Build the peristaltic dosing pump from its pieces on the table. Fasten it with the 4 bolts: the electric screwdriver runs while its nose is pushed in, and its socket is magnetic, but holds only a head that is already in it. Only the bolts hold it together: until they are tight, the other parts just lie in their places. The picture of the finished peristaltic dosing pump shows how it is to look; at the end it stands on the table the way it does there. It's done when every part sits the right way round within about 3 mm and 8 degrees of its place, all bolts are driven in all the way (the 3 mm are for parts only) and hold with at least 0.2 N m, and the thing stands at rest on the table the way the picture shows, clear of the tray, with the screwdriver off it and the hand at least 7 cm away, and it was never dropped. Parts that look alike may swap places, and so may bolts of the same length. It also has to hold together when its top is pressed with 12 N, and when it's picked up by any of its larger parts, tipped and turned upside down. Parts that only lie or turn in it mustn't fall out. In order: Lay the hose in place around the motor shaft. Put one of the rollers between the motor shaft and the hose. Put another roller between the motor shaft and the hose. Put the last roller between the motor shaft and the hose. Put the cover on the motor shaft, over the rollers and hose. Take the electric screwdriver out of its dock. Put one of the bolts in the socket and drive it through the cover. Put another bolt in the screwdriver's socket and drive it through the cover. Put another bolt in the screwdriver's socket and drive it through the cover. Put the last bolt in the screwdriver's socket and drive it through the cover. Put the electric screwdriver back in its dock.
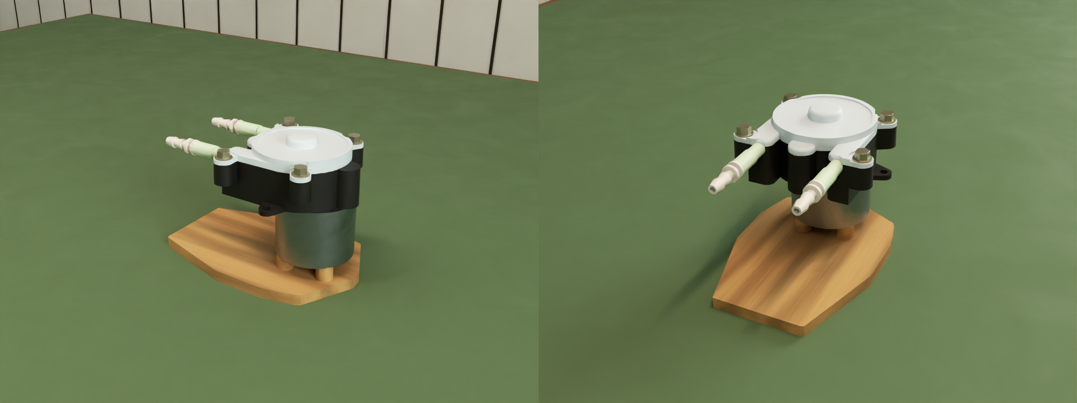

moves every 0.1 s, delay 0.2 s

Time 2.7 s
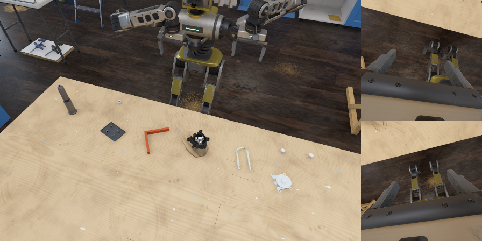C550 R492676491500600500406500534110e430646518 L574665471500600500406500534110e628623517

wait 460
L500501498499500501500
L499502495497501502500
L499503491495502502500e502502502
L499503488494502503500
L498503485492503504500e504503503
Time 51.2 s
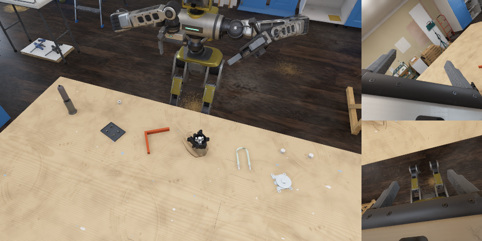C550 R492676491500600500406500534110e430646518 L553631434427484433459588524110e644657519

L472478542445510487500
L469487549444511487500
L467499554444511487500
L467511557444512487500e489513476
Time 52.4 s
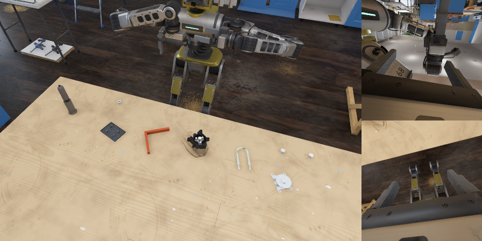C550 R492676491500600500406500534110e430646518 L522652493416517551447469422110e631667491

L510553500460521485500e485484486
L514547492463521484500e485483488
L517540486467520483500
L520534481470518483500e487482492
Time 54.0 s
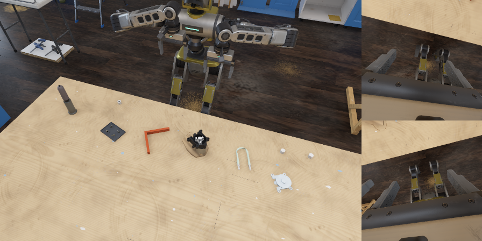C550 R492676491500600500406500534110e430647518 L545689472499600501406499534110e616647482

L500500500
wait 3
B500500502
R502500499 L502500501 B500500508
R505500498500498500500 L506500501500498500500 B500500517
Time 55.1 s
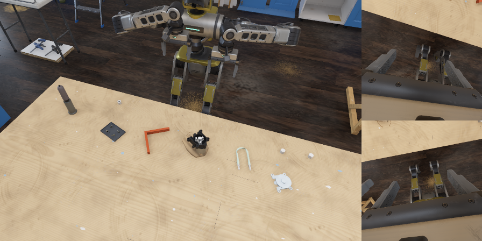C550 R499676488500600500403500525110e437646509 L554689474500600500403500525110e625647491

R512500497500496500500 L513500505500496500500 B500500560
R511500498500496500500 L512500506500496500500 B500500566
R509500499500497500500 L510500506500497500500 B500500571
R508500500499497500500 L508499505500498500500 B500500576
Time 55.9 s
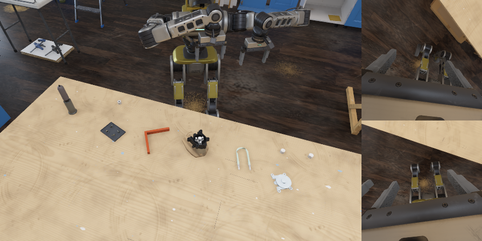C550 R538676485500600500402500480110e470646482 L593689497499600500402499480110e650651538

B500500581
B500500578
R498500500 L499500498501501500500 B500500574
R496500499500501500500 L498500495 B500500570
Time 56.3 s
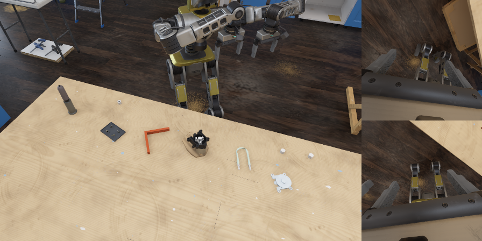C550 R559676491499600500411499455110e494646472 L609689516499600500411499455110e655651570

R495500497500502500500 L497500494500502500500 B500500564
R494500496500503500500 L496500493 B500500558
R493500495500503500500 L496500491500503499500 B500500550
R492500494500503500500 L496500489500504500500 B500500542
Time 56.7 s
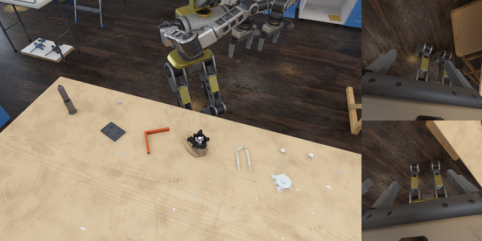C550 R575676500499600500422499437110e518646466 L619689535499600500422499438110e650650600

R491500493500504500500 L496500488500504500500 B500500533
R491500493500504500500 L496500487500504500500 B500500523
R490500492500504500500 L495500486500504500500 B500500514
R490500492500504500500 L495500485500504500500 B502500505
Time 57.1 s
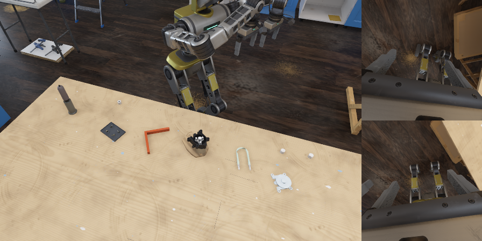C550 R580676503499600500426499433110e525646464 L621689541500600500426500433110e648649607

R491500493500504500500 L496500487500504500500e499492487 B510500500
R493500494501503500500 L497500490500503500500 B525500499
R497501495501502500500 L499501493 B540500500
R500501496 L501501495 B551500500
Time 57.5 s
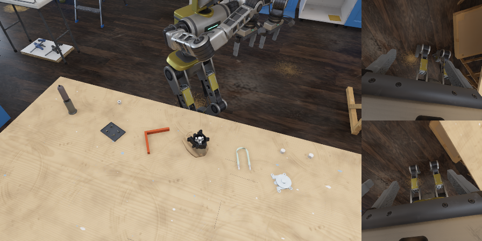C550 R578676500500600499424499435110e524647460 L620689537500600500424500435110e648646602

B557500500
L500500500500501500500 B559500500
B555500499
B547500499
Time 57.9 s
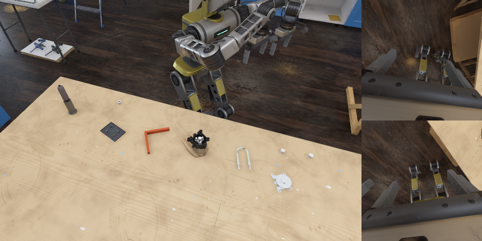C550 R589676484500600500423500437110e535647444 L633689519500600500423500436110e661645585

B535500500
B520500500
B506500499
R497499501 L498499500 B499500494
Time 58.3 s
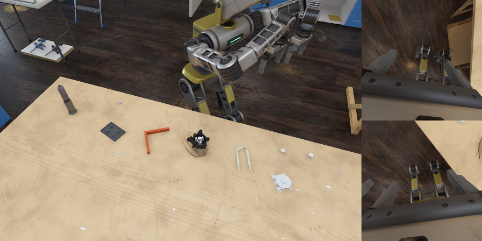C550 R603676467500600500423500437110e548647428 L646689503500600500422500437110e674646569

R495500499499501500500 L497499496500501500500 B498500486
R494501495500503500500 L497500491500502500500 B499500477
R492501493500504500500 L496500489500503500500 B500500470
R491500494500504500500 L495500489500504500500 B501500463
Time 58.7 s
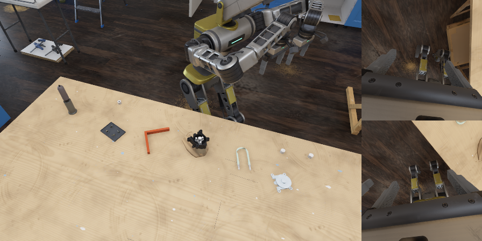C550 R600676465500600500420499440110e543647427 L645689498499600500420499440110e676645561

R491499495500503500500 L495500489500504500500 B501500456
R492500495500503500500 L495501489500503500500 B500500449
R491500496500503500500 L494500490500503500500 B500500442
R491500497500503500500 L493499492500503500500 B500500436
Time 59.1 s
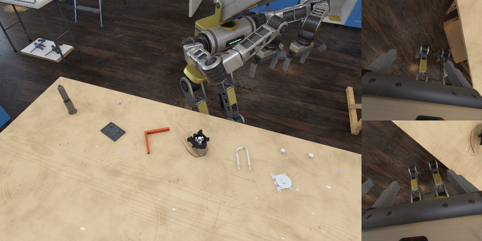C550 R588676457500600500411500454110e525648428 L638689483499600500411500454110e677644540

R492500497500503500500 L494500492500503500500 B500500432
R493500498500503500500 L494500493500503500500 B500500428
R493499499500502500500 L495500495 B500500424
R494500500500502500500 L495500496500502500500 B500500420
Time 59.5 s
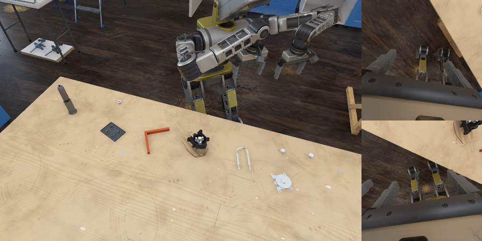C550 R571676452500600500404500474110e507648433 L625689467499600500404500474110e675643519

R495500500 L495500496499502500500 B500500418
R496500500500501500500 L496500497 B500500416
R497500500500501500500 L497500498500501500500 B500500416
R498500500 B500500416
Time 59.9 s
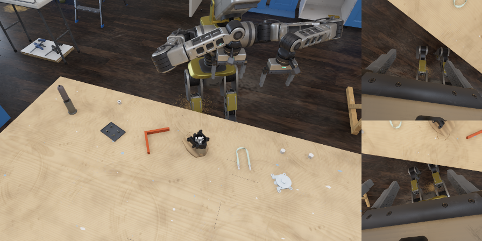C550 R545676451500600500400500503110e476648452 L601689449499600500400499503110e662643481

B500500416
B500500417
R501500500e500497502 L501500501 B500500420
R502500500 L503500501e502498503 B500500423
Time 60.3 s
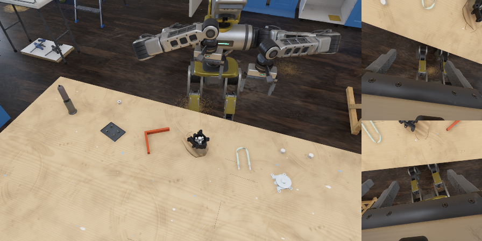C550 R524676455500600500404500529110e457648474 L578689440500600501404499529110e644643456

R503499499500499500500 L504500501500499500500 B500500426
R504499498500498500500 L505500501500498500500 B500500430
R505501497500498500500 L506500500500498500500 B500500436
R506500496500498500500 L508500500500498500500 B500500442
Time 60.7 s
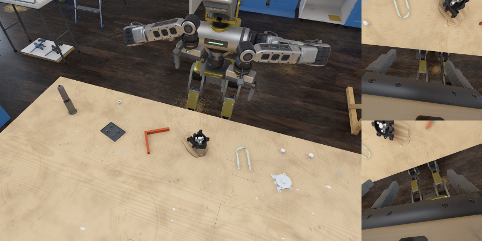C550 R507676464500600500413500549110e446647496 L556689437500600501413500549110e626642438

R506500496500498500500 L509500500500498500500 B500500447
R506500495500497500500 L509500499500497500500 B500500453
R507500495500497500500 L509500499500497500500 B500500461
R508500494500497500500 L511500499500497500500 B500500469
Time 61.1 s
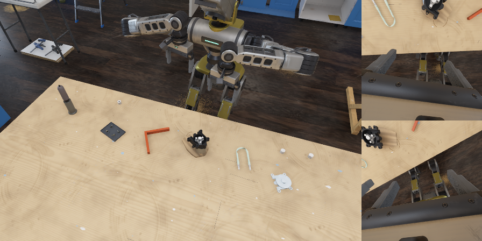C550 R499676470500600500420500559110e443647509 L544689437500600501420500560110e615643430

R508500493500497500500 L512500499500497500500 B500500476
R508500493500497500500 L512500499500496500500 B500500483
R507500493500496500500 L512500498500496500500 B500500492
R508500493500496500500 L512500498500497500500
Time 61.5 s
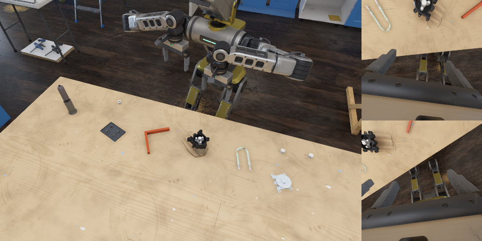C550 R495676473500600500423500564110e444647516 L539689438500600501423500564110e609644425

R507500494500497500500 L511500499500497500500
R505500496 L507500499
R502500498500499500500 L503500500500499500500
L501500500
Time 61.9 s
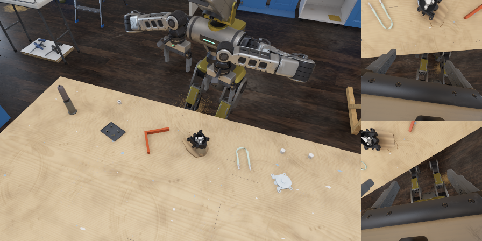C550 R498676471500600500420500561110e446647515 L542689437500600500421500561110e613646425

hold
hold
hold
hold
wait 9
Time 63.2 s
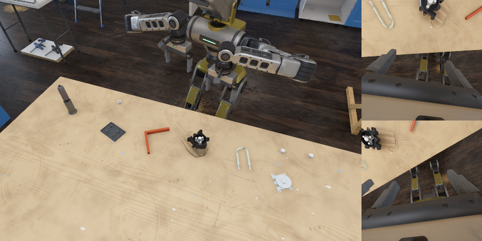C550 R498676471500600500420500560110e447647514 L543689437500600500420500560110e613646426

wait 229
R498501500 L501501499
R496504501500500500496e497496506 L503504496500499500500
R488510503e491493515 L506510490500496500500
R480516504500500500494e486493523 L510517484500494500495
R470522505e483495529 L515525478500492500500
R463525506500500500493 L519531474499490500494
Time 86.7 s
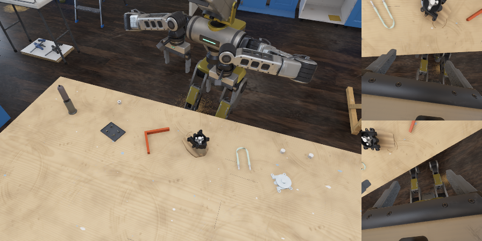C550 R496678471500600500420500560106e445645517 L544691435500600500419500558110e615647426

R459527508e479514529 L521533470499489500500
R459528508500500500494 L522533468500489500496
R459529509 L522534467500489500500
R459529511500500500494 L522535467499489500500
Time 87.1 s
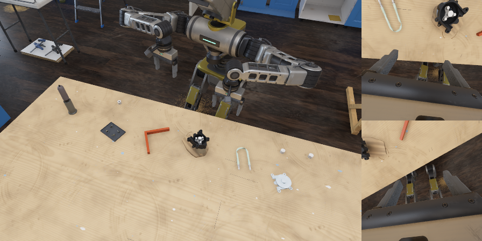C550 R481688474500600500420500560093e437647529 L552703424500600500411500546102e624655427

R458529511 L521533468499489500500
R459528509500500500494 L521532469499489500494
R460529509 L521532469499489500500
R461530510500500501493 L521533469499489500497
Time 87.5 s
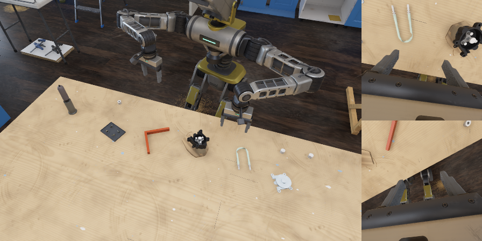C550 R461702479501600500420501560075e429658544 L562720409500600500404500529092e632663431

R461530510 L521533470499489500500
R459528510500500501494e497510521 L520533471500489500500
R457527510 L515531477500491500500
R456527510500500500494 L509529485499495500500
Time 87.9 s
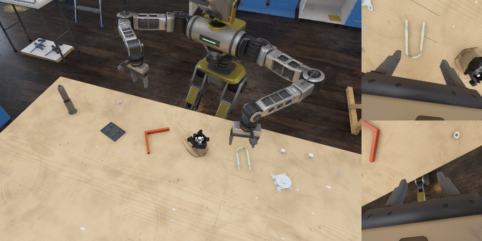C550 R446713482501600500420500560068e427664552 L570732397500600499401500515089e633666431

R458529510 L504523493499498500500
R460529509500500500494 L501516498
R461529509 L500508500
R462530509 L500503501
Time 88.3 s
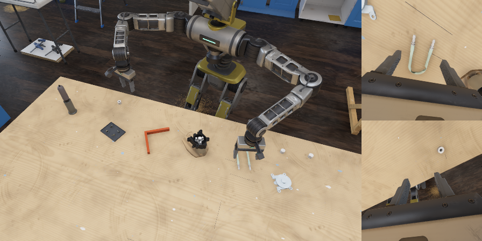C550 R428725487501600501420500560056e427668559 L575744390500600499400500506089e631669430

R471529508
R481527506
R492521503 L500500500
R498514500500500501503
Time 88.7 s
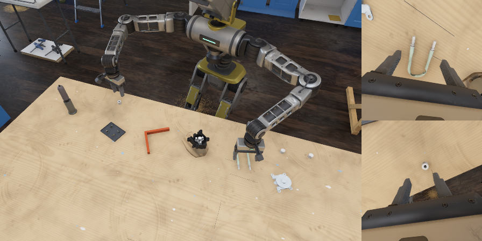C550 R412739491501600501420501559050e427674560 L575747390500600499400500506089e631669430

R501507499
R501502500500501500495
hold
hold
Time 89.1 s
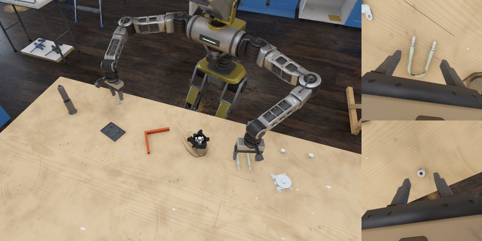C550 R411745491500600501420500560053e427675560 L575747390500600499400500506089e631669430

hold
R500500500
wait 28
L500500500500499500493
L500506500
L500514500500500500493
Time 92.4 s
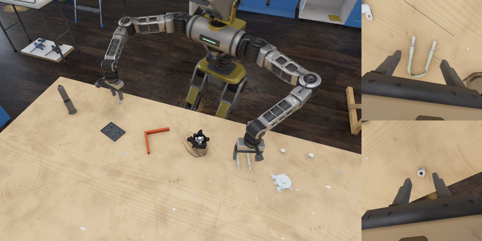C550 R411745491501600500420500560048e427675560 L575747390500600499400500506082e631669430

L501519501
L501519501
L500514500
L500509499
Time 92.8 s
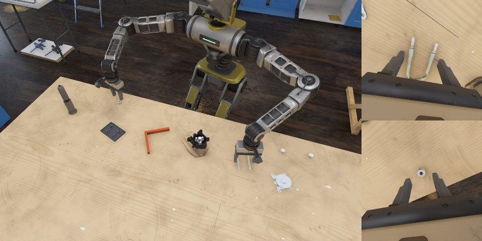C550 R411745491501600500420500560048e427675560 L575753390500600499400500506075e630671429

L500504499e498498498
L500502500500500500503
hold
L500500500500500500476
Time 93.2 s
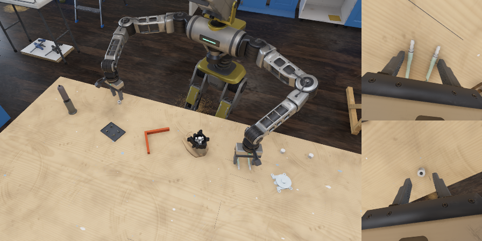C550 R411745491501600500420500560048e427675560 L575756390500600499400500506075e629671429

hold
hold
hold
hold
hold
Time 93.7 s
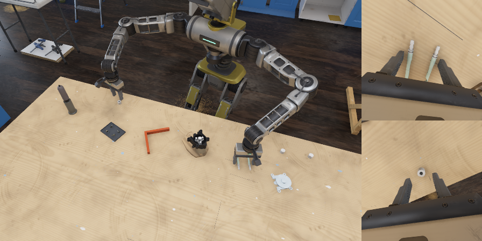C550 R411745491501600500420500560048e427675560 L575756390500600499400500506066e628671428

hold
L500499500500500500491
hold
L500500500
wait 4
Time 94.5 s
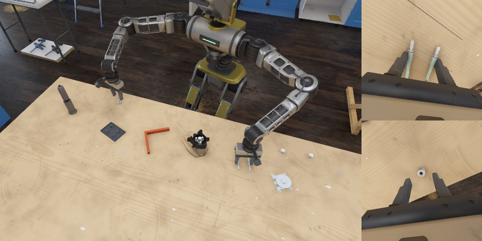C550 R411745491501600500420500560048e427675560 L575756390500600499400500506061e629671429

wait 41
L500496500
L500489500
L499480501500496500500
L497474504500491500500
L493474508500483501500
L489478512501475501500
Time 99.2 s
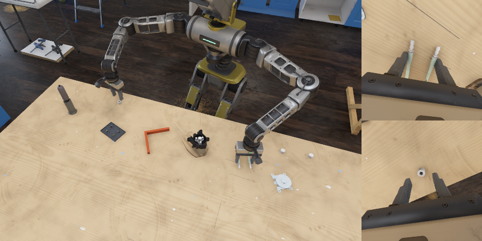C550 R411745491501600500420500560048e427675560 L575752390500600499400500504061e630670429

L487481515502470501500
L485481515501468501500
L486482515501467500500
L486483515501467500500e496493498
